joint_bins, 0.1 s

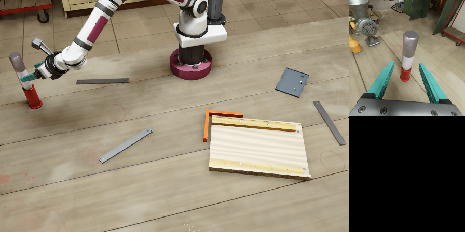R joints 62 50 81 -93 63 -78, 92 -584 936, -54 -65 -53, -77 64 0, 60. Camera 1045 -352 1668, -65 18 -74, 26 97 0

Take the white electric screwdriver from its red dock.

128 128 128 128 128 128 191
